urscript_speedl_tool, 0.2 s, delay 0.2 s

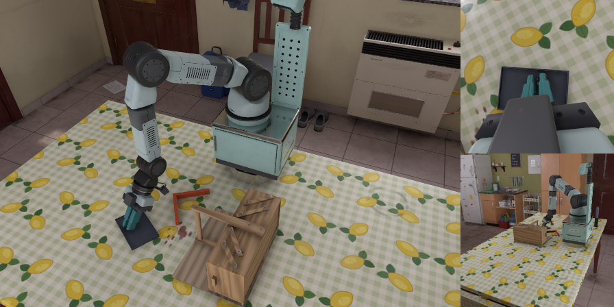R -348 953 776, -39 82 -42, -74 0 67, 12. Camera 1735, -1 64 76, 100 2 0

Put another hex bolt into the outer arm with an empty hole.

speedl(in_tool([0.006, 0.000, -0.008, 0.00, 0.00, 0.00]), a=5)
rq_move(254)
